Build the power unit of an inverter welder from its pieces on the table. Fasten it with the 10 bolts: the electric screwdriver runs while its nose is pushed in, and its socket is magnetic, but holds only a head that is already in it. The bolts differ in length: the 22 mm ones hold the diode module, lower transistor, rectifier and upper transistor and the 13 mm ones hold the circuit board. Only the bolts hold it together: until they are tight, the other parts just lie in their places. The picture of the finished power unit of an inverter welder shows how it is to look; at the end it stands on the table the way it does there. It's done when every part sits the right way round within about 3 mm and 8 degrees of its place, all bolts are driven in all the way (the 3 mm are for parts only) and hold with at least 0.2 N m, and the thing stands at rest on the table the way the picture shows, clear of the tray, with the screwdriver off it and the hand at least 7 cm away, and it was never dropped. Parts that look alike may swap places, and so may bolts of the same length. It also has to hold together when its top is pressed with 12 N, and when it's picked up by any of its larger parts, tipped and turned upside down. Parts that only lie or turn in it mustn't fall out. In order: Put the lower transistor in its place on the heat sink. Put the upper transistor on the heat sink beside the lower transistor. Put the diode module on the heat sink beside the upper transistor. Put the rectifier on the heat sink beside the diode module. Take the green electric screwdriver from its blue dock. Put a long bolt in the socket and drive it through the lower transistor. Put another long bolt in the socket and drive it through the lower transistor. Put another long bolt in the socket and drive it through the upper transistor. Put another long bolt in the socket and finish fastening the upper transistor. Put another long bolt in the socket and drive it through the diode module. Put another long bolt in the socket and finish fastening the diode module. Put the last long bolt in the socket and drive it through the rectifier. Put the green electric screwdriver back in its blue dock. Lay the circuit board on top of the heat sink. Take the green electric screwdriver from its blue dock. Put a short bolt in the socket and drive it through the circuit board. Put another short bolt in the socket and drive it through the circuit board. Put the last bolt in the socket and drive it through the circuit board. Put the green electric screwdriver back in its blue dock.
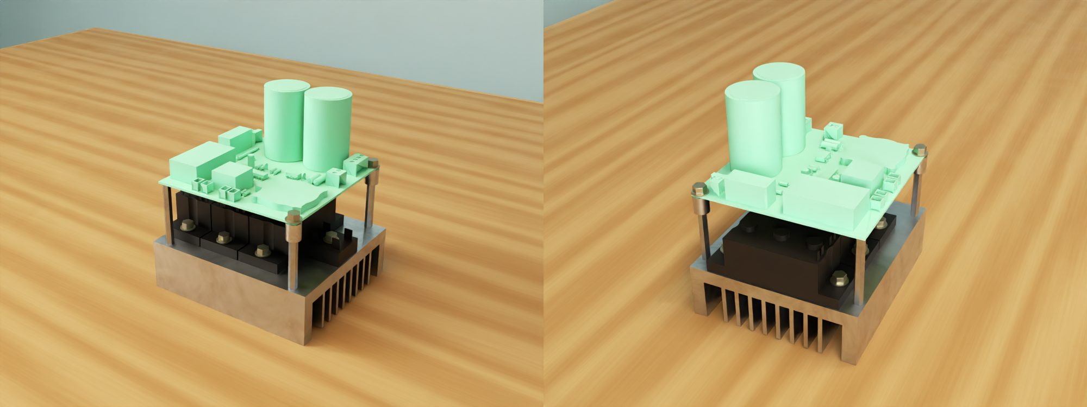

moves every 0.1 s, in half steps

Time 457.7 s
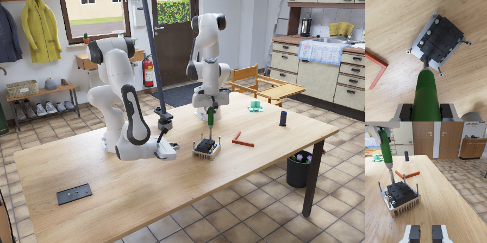C524 R487675554591514539539500408013e414563586 L532658612500600497401500485030e539550718

L501510502
hold
hold
hold
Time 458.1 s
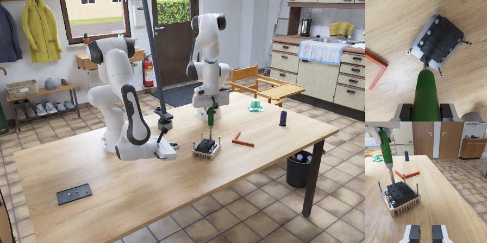C524 R487675554591514539539500408013e414563586 L533658612500600497401500485030e539550717

L500510503
hold
hold
L500510500
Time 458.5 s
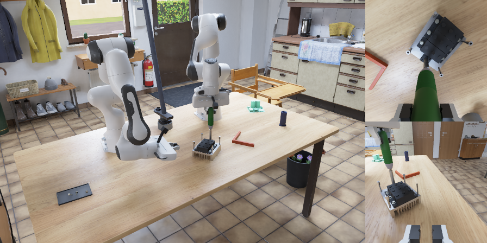C524 R487675554591514539539500408013e414563586 L532659612500600497401500485030e539550718

hold
hold
L500510503
hold
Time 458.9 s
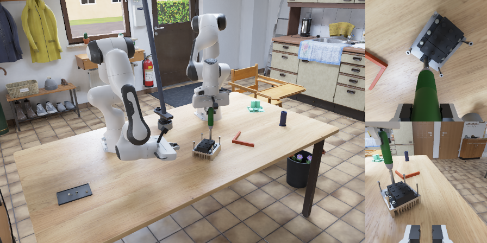C524 R487675554591514539539500408013e414563586 L532659612500600497401500485030e540550717

L501510502
hold
hold
hold
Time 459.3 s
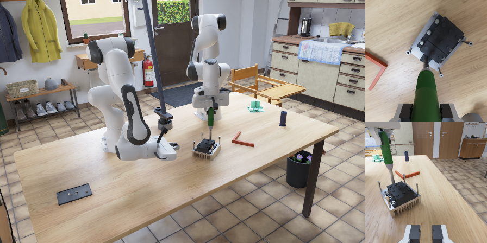C524 R487675554591514539539500408013e414563586 L533659612500600497401500485030e540550717

L500510500
hold
hold
L500510503
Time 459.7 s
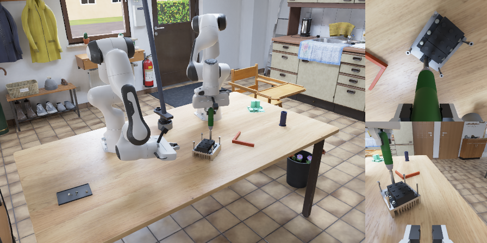C524 R487675554591514539539500408013e414563586 L532659612500600497401500485030e540550717

hold
hold
L500510503
hold
